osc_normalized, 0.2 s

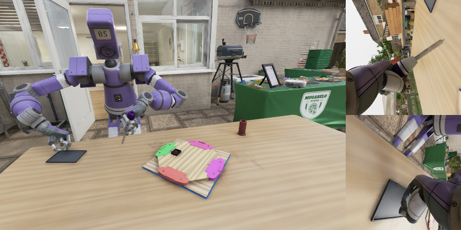R 452 -235 28, 63 29 -72, -67 66 -33, 0, tips 17 40 106, 19 51 107, 7 44 66, -10 42 59. L 612 129 166, 85 22 -47, -34 92 -19, 0, tips 35 -64 102, 20 -37 68, 6 -36 67, -9 -33 62. Base. Camera 1214 188 464, -92 17 -36, 19 98 -3

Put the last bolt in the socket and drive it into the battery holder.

[0.000, 0.000, 0.000, 0.000, 0.000, 0.000, 0.99, 0.000, 0.000, 0.000, 0.000, 0.000, 0.000, 0.000, 0.000, 0.000, 0.000, 0.000, 0.000, 0.051, 0.287, 0.044, 0.125, -0.101, 0.009, 1.00, 0.000, 0.000, 0.000, 0.000, 0.000, 0.000, 0.000, 0.000, 0.000, 0.000, 0.000, 0.000, 0.000, 0.000, 0.000]
